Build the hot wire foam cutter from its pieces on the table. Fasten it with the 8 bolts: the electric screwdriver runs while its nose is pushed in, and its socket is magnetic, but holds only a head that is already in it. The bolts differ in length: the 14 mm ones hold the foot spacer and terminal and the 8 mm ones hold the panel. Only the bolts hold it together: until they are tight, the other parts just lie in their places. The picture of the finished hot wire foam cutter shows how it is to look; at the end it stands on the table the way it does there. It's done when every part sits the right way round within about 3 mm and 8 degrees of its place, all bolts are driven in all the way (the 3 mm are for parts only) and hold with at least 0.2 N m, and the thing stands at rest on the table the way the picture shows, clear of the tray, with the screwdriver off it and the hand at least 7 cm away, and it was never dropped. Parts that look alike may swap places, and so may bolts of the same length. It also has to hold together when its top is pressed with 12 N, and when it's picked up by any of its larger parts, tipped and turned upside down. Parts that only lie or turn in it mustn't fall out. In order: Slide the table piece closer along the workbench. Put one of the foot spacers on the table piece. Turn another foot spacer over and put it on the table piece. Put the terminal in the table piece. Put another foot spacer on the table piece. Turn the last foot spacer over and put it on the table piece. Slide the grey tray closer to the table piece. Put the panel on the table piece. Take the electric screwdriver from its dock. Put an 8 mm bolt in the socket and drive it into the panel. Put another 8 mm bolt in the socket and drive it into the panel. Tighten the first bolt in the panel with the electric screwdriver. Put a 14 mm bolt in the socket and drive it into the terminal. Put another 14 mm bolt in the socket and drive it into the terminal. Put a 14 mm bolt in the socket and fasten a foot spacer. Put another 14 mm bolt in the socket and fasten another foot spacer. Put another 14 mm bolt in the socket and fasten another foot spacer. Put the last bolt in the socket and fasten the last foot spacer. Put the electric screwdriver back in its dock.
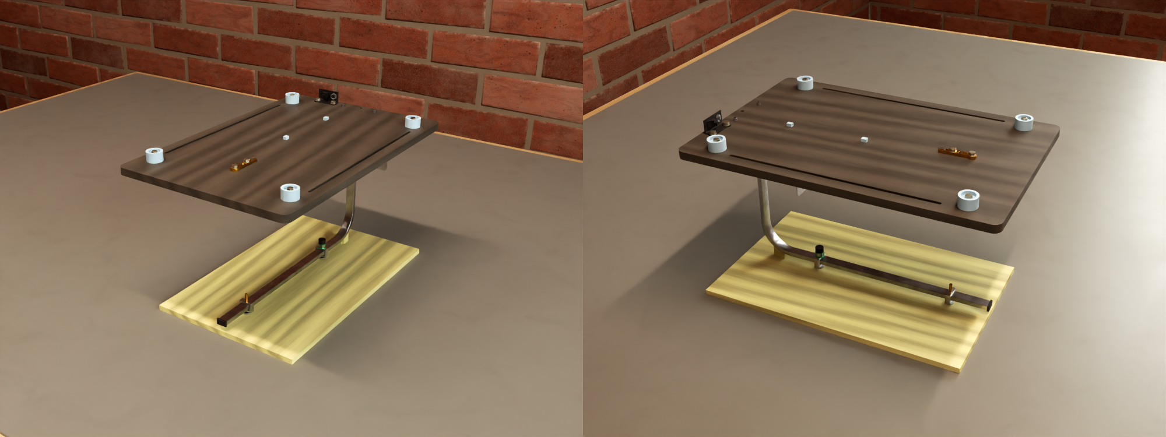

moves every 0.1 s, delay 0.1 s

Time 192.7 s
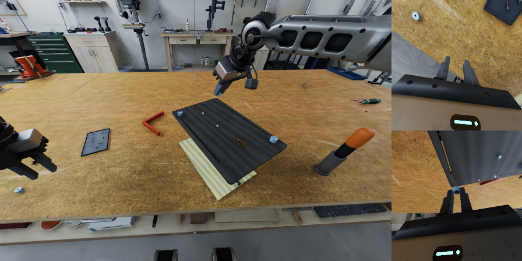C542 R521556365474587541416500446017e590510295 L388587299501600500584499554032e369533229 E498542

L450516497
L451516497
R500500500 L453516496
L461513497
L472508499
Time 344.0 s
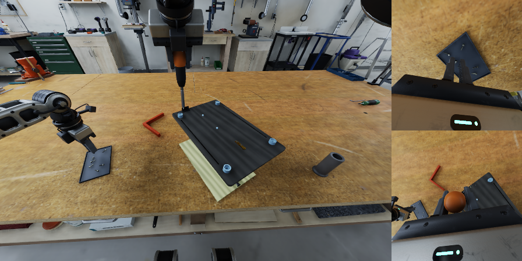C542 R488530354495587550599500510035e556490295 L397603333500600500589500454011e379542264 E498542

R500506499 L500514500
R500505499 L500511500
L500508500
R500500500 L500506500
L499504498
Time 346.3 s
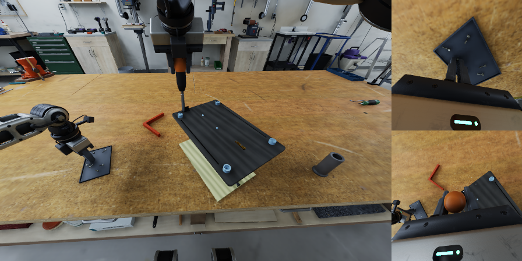C542 R488533353495587550599500510035e556491296 L394610328500600500589500454006e376543259 E498542

hold
hold
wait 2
R500501500
R500502500
hold
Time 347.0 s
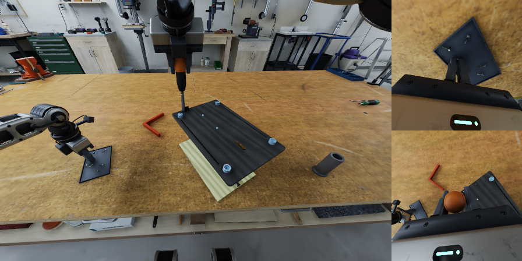C542 R488533353495587550599500510035e556491296 L394610328500600500589500454006e376543259 E498542

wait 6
R500502501
R499501503
hold
hold
hold
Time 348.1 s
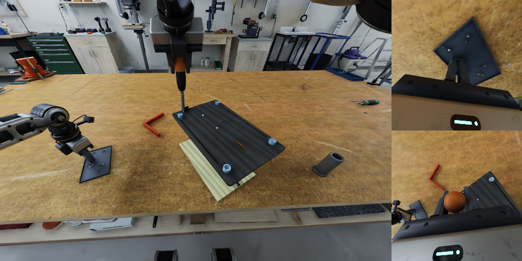C542 R488533354495587549599500510035e556491296 L394610328500600500589500454006e376543259 E498542

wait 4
R499501500
hold
R500501500
R501501500
R502501502
R501501503
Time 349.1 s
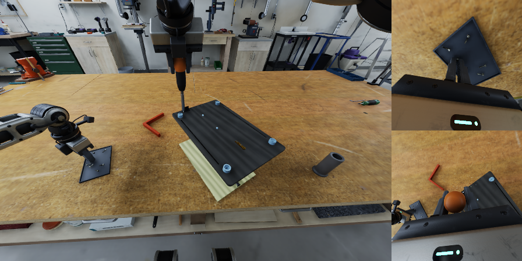C542 R488533354495587550599500510035e556491296 L394610328500600500589500454006e376543259 E498542

R499501503
R497501501
R497500499
R499498497
R502498497
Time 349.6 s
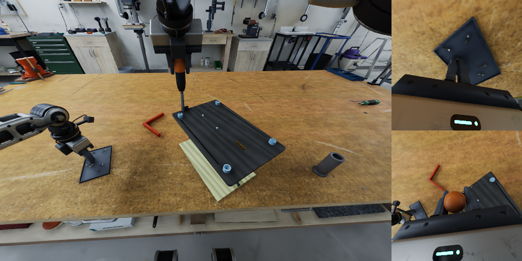C542 R488533354495587550599500510035e555491296 L394610328500600500589500454006e376543259 E498542

R503499499
R501499501
R499499502
hold
hold
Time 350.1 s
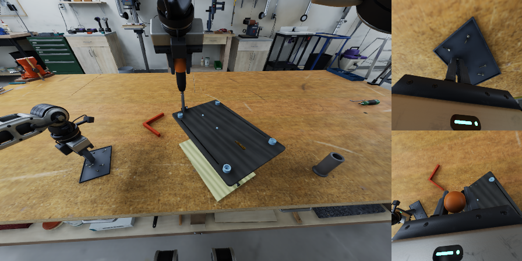C542 R488533354495587550599500510035e556491296 L394610328500600500589500454006e376543259 E498542

hold
hold
hold
hold
hold
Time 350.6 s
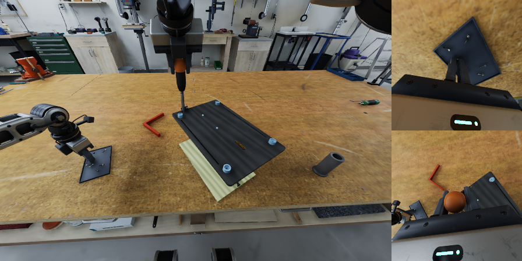C542 R488533354495587550599500510035e556491296 L394610328500600500589500454006e376543259 E498542

hold
R500501501
R500503501
hold
hold
hold
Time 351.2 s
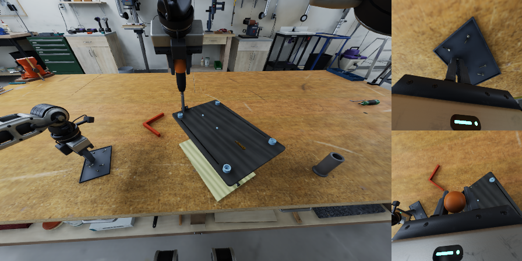C542 R488534355495587550599500510035e556491296 L394610328500600500589500454006e376543259 E498542

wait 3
R499501499
hold
R499501499
R501500499
R502500500
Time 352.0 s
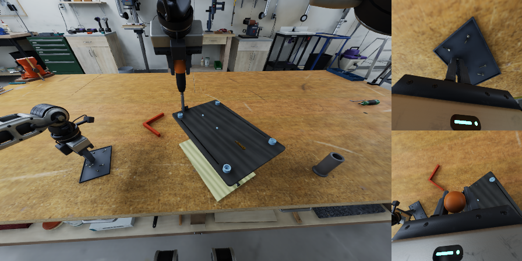C542 R488534354495586550599500510035e556491296 L394610328500600500589500454006e376543259 E498542

R502500502
R500500503
R498500502
R498500500
R498500498
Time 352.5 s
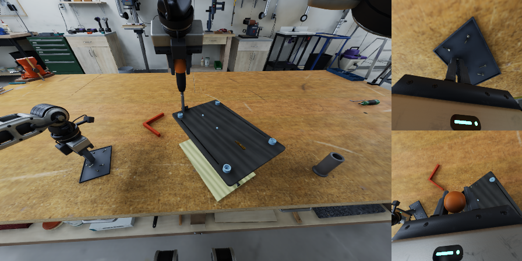C542 R488534355495587549599500510035e555492296 L394610328500600500589500454006e376543259 E498542

R500500498
R502500498
hold
R501500501
R499501501
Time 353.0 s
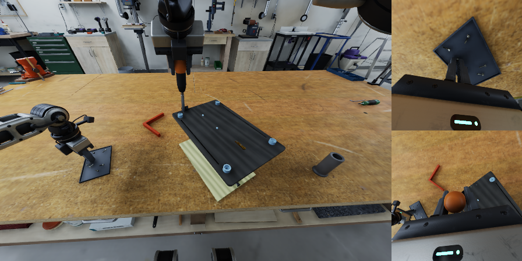C542 R488534354494586550599500510035e557491296 L394610328500600500589500454006e376543259 E498542

hold
hold
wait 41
R500503500
R500504500
R500505501
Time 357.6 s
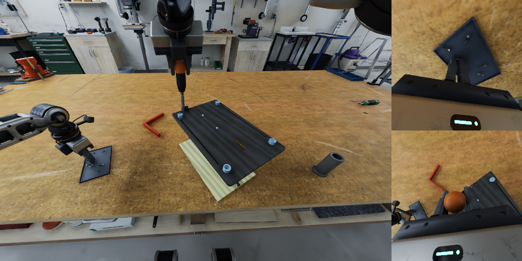C542 R488534354495586550599500510035e556491296 L394610328500600500589500454006e376543259 E498542

R500505501
hold
hold
hold
hold
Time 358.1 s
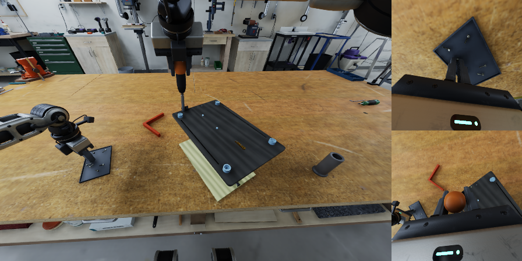C542 R488534354495586550599500510035e556492296 L394610328500600500589500454006e376543259 E498542

hold
hold
hold
hold
hold
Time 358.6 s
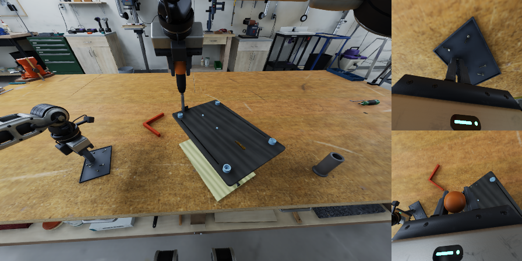C542 R488534354495586550599500510035e556492296 L394610328500600500589500454006e376543259 E498542

hold
hold
hold
hold
hold
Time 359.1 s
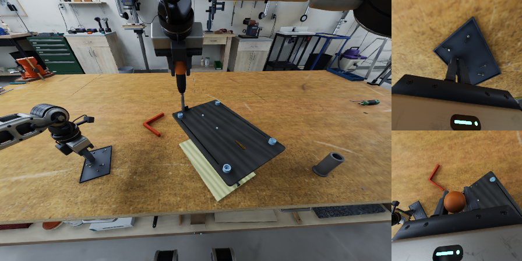C542 R488535354495586550599500510035e556492296 L394610328500600500589500454006e376543259 E498542

hold
hold
hold
L500501500500500500514
L500501500500500500505
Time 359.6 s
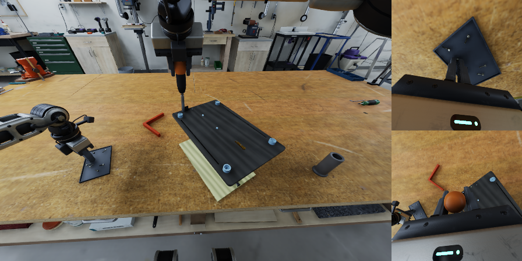C542 R488535354495587550599500510035e556492296 L394610328500600500589500454006e376543259 E498542

hold
hold
L500499501
L500495501
L501489501
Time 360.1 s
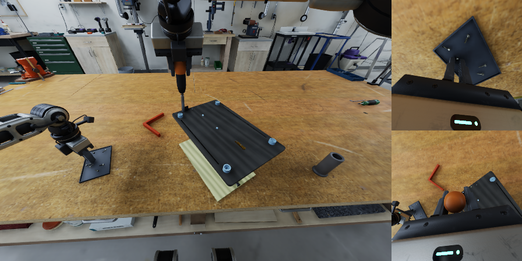C542 R488535354495587550599500510035e556492296 L394610328500600500589500454011e376543259 E498542

L501482500
L503475500501501498500
L510468501503502495500
L517462502505503492500
L523458502507505489500
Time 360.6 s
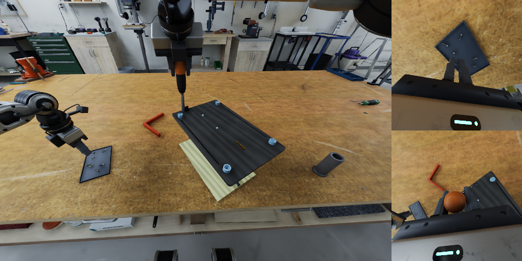C542 R488535354495587550599500510035e556492296 L397597328505600503588497452011e375540257 E498542

L526455501508506488500
L529453500509506487500
L529452500509506487489
L529453501509506487500
L530457502510506487500
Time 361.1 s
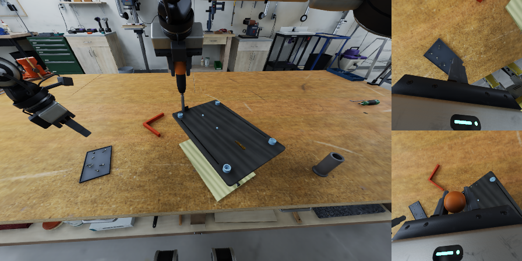C542 R488535354495586550599500510035e556492296 L412572328528594517580487442000e373536253 E498542

L536466501510506487500
L543476501510506488500
L549487501511505488500e500499499
L553495500511505488500
L555499499511505488500
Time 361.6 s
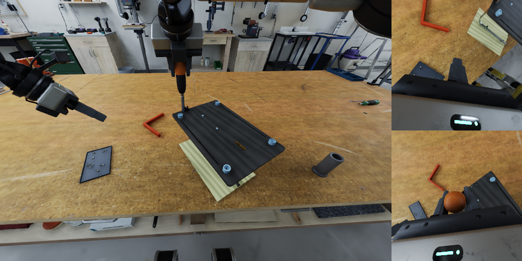C542 R488535354495587550599500510035e556492296 L434559329550581530570483431000e373535252 E498542

L556499499512505488500
L555498500512504488500
L555498500512504488500e505507513
L556498500512504489500
L555497499513503489500
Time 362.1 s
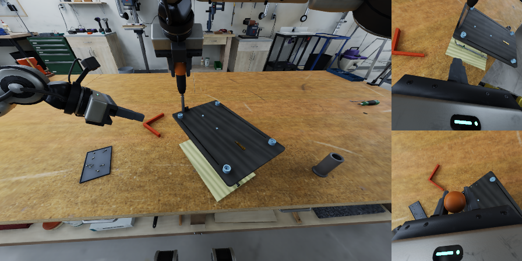C542 R488535354495587550599500510035e556492297 L463557328568561541560485422000e374538256 E498542

R500502500 L555498499513503489500
L554500499513503489500
L553503499513503489500
L552506498513502489500
L550509498513502489500
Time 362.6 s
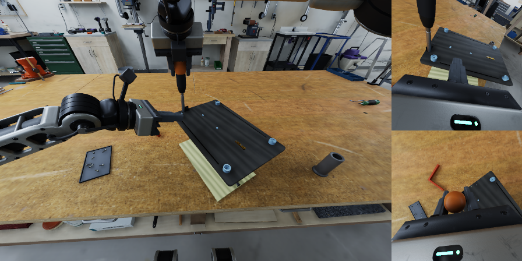C542 R488535354495586550599500510035e556492296 L492557327580535548553493416000e383547269 E498542

L545511499512501490500
L535513500509500493500
L523513500506500495500
L511511501
L503510500501500499500
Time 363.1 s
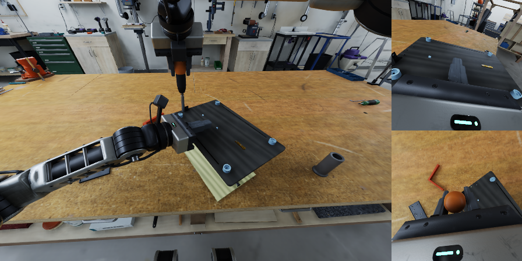C542 R488535354495586550599500510035e556492296 L511563327585516551551499414000e398570274 E498542

L500508500
L499506501e501506497
Re499499498
hold
hold
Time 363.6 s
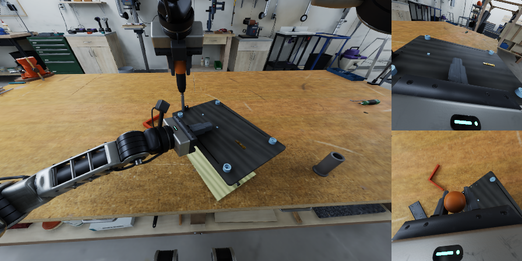C542 R488534354495586550599500510035e556491296 L511564327585514551551500414000e399573272 E498542

hold
hold
hold
hold
hold
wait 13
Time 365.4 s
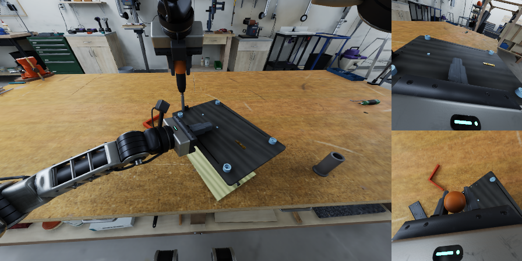C542 R488534354495586550599500510035e556491296 L511564327585514551551500414000e399573272 E498542

hold
hold
hold
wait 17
R500499500
R500495500
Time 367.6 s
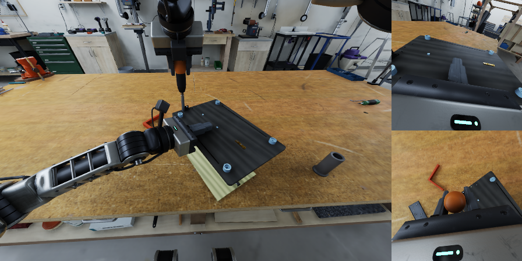C542 R488534354495586550599500510035e556491296 L511564327585514551551500414000e399573272 E498542

R500490500
R500485500
R500485500
R500490500
R500494500
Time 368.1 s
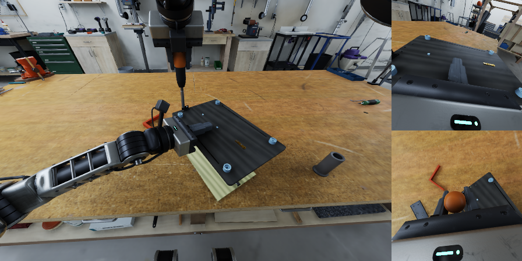C542 R488529354495587550599500510035e555489295 L511564327585514551551500414000e399573272 E498542

hold
hold
hold
hold
hold
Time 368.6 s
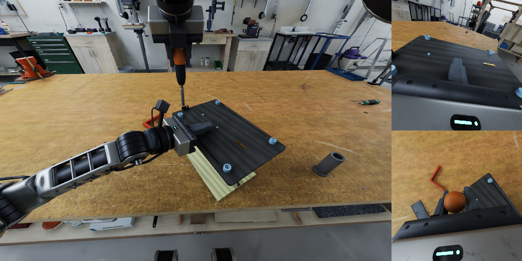C542 R488528354495587550599500510035e555489295 L511564327585514551551500414000e399573272 E498542

hold
hold
hold
hold
hold
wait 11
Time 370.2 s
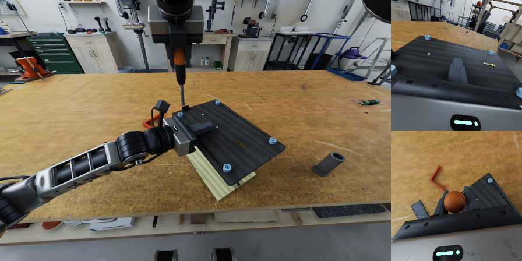C542 R488528354495587550599500510035e555489295 L511564327585514551551500414000e399573272 E498542

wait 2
L500502500
L498500499
L495496498499500501514
L489490497498500502511
L482486497497500503500
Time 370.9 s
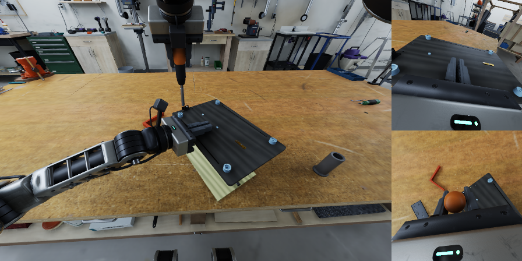C542 R488528354495587550599500510035e555489294 L510563326585516551551499414013e398572272 E498542

L471486499494499505500
L461487501490499508500
L455489502488499510500
L452491502488498510500
L450495501487498510500
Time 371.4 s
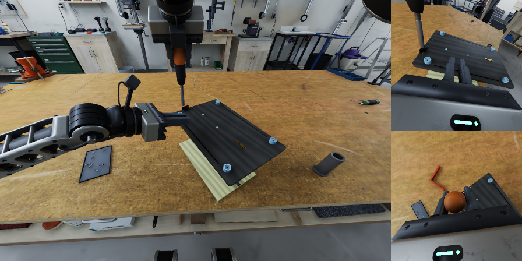C542 R488528354495587550599500510035e555489294 L491556326580534549554493416011e385553269 E498542

L449498501487498510500
L450501502487497510500
L450503502487497511500
L449504501487497511500
L449504501488497511500
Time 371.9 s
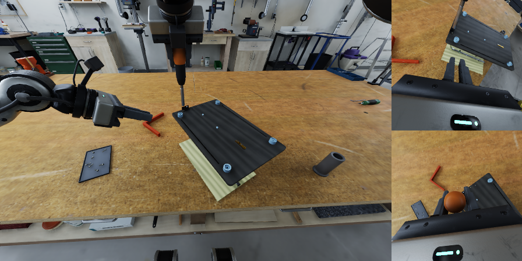C542 R488528354495587550599500510035e555489294 L464556327569559542560485421011e375539256 E498542

L448503501488496511500
L448503502488496511500e497489492
L448503502488495512500
L448504502489495512500
L448507501489495512500
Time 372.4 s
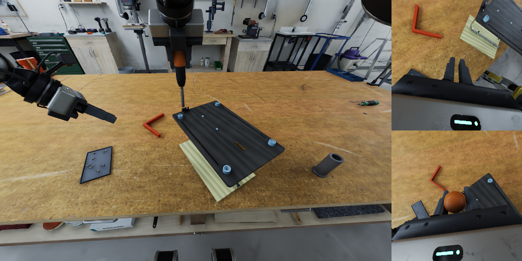C542 R488529354495587550599500510035e555489295 L436559328552579531569482430011e373535251 E498542

L451510501489495512500
L458520501490494512500
L465531501490494513500
L469541500490494513500
L472543500490494513500
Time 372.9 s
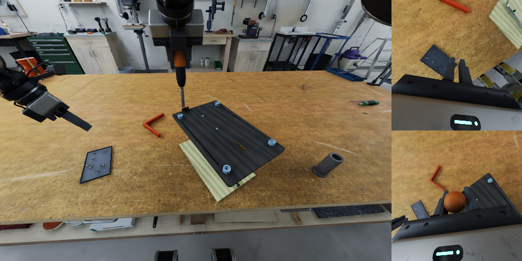C542 R488529354495587550599500510035e555489295 L413569328531593519579486440011e373535251 E498542

L473544500491494513500
L474544500491494513500
L474543499492494512500
L475540499493495511500
L481531499494496509500
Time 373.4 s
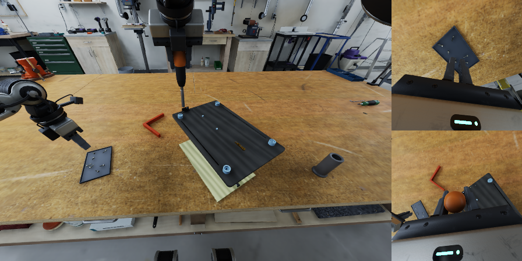C542 R488529354495587550599500510035e555489295 L399592328508600505587495451011e375540255 E498542

L487520499496497507500
L494509500
hold
hold
hold
hold
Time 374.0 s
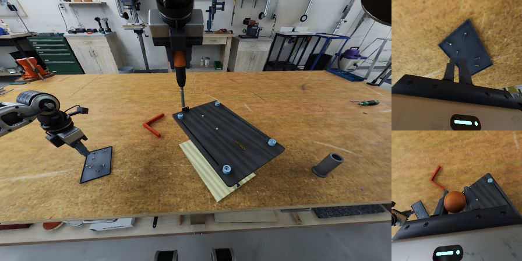C542 R488529354495587550599500510035e555489295 L394600328500600500589500454011e376542258 E498542

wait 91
L499503499500500500497
L499509499500499500505
L499515498500497500500
L499519498500497500500
L499518498500498500500
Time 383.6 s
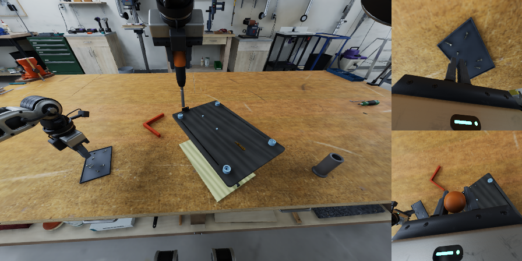C542 R488529354495587550599500510035e555489295 L394604327500600500590500457006e376543257 E498542

L500515499
L500510500
L500508500
L500505500
hold
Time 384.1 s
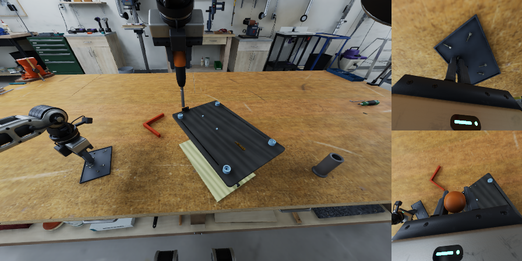C542 R488529354495587550599500510035e555489295 L394611327500600500591500458006e376545258 E498542

L500501500500499500494
hold
L500501500500500500500
hold
hold
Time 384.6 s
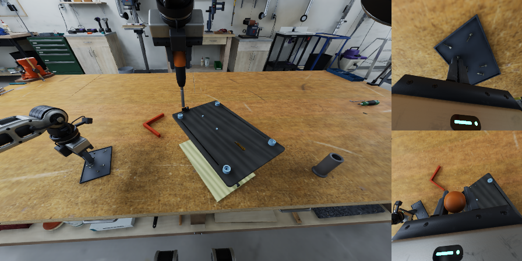C542 R488529354495587550599500510035e555489295 L393611327500600500591500458001e376545258 E498542

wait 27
R500499499 L500500500
R504498495 L500495500
R510495489 L501488501
R519491480 L503478501501501499500
R524489474 L507470500502502497500
R527488470 L515462500504503493500
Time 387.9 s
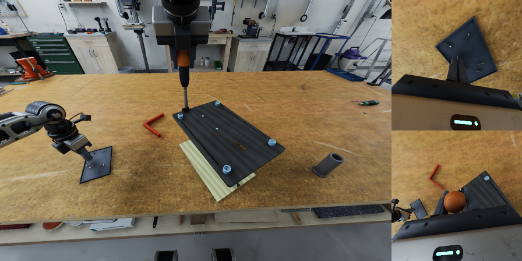C542 R492528350495587550599500510035e561487293 L394606327501600500591500458001e376544257 E498542

R528488469 L522458500506505490500
R528489470 L525456500507506489500
R525490472 L526455500508506488500
R519492479 L526453501509506488500
R512494486 L526453501509506488500
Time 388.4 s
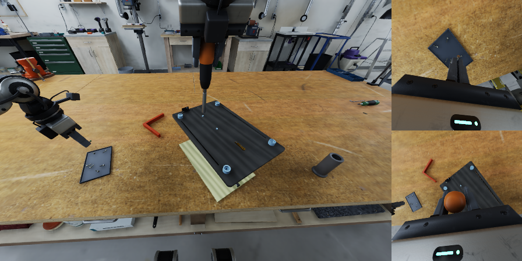C542 R506522334495586550599500510035e578484286 L405584327518598511586490449001e373539253 E498542

R506497493 L527455501509506489500
L530459501509506489500
L537469502510506489500
L544480501510506489500
L550490500510506489500e500500501
